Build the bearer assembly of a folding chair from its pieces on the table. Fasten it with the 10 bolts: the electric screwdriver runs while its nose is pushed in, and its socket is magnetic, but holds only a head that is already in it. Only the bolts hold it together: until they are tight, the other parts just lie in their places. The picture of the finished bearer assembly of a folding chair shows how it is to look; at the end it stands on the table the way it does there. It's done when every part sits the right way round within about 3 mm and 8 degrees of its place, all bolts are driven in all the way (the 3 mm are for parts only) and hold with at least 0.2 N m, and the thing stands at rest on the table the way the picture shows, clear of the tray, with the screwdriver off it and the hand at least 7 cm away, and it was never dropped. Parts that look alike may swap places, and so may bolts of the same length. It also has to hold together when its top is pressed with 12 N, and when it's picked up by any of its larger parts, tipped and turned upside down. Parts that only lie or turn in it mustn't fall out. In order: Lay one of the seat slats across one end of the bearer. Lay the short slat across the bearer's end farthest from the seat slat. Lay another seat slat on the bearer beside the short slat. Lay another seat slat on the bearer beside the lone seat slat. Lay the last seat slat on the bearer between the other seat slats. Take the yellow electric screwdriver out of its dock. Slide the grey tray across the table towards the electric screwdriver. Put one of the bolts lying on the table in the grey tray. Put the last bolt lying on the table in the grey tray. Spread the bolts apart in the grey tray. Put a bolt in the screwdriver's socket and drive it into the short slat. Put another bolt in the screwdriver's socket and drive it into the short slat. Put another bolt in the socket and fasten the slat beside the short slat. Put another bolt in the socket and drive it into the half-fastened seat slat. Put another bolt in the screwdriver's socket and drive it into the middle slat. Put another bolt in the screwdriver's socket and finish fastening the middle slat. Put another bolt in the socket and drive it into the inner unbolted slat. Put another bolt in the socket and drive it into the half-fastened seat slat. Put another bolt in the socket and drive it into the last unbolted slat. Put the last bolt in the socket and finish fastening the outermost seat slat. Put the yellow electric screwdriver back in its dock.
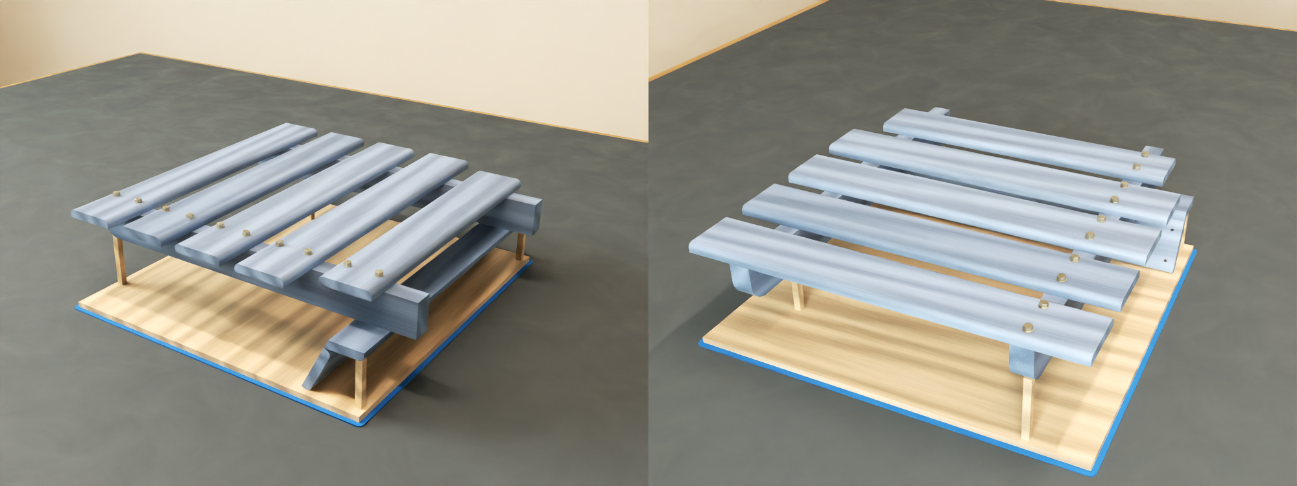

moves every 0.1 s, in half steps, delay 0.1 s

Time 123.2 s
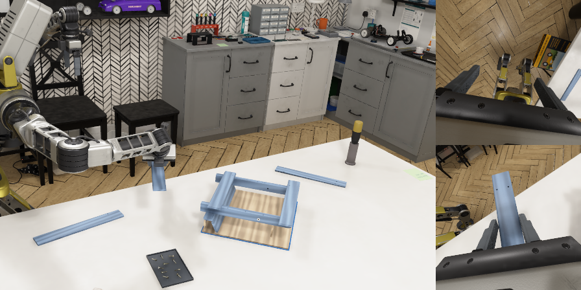C526 R465703630486574565598500521043e419656547 L370649709500600500556500417110e324626754

R458498596500436500500
R457498592500436500500
R459500584502438500500
R465500571502444500500e532494607
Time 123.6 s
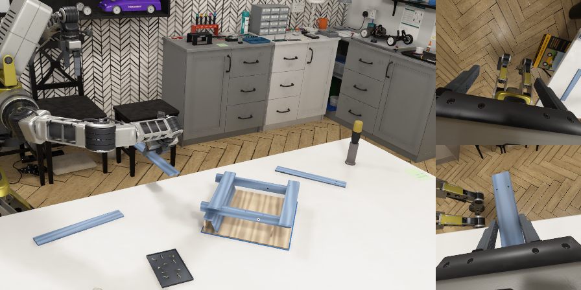C526 R456703651457574552578501563043e433651569 L370649709500600500556500417110e324626754

R472500555500456498500
R480500541500468498500
R487500525500480500500
R493502514500488500500
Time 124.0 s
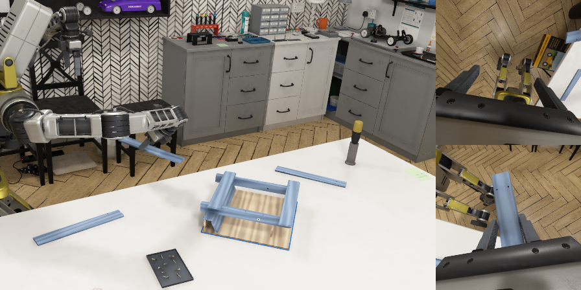C526 R450703663443574535552500586043e438651588 L371649709500600500556500417110e324627753

R496500510500492500500
R496500506
R498500502500498500500
hold
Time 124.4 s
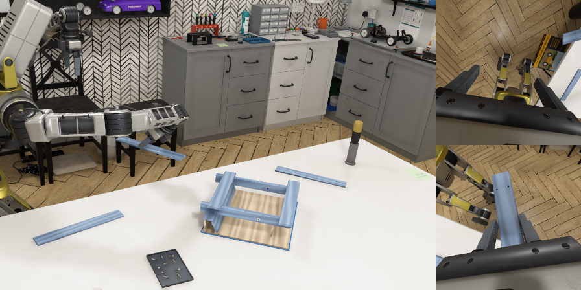C526 R448704666440574531546500589043e438651592 L371649709500600500556500417110e324627754

hold
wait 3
B503500500
B508500499
R502500500 L502500500 B515500498
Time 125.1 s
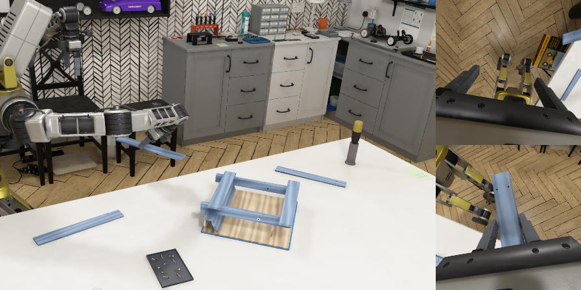C526 R449704666440574531545500589043e439651592 L371649709500600500556500417110e324627754

R502500498 B521500497
R502500498 L504500500 B527500497
R502500498 B533500497
R502500498 L502502500500502500500 B539500496
